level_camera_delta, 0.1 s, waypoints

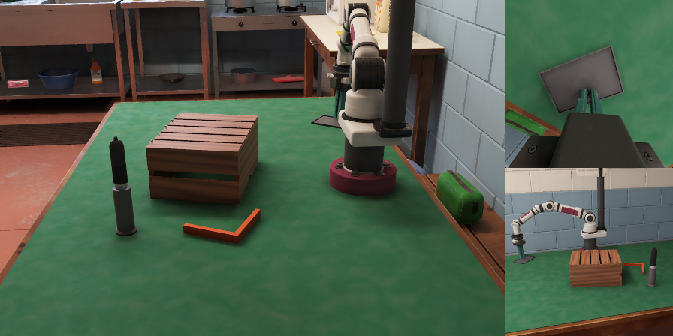R 289 594 1884, -8 100 -5, -54 0 84, 6. Camera 1376, -1 39 92, 100 2 0

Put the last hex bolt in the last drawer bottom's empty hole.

R498502492499501500494
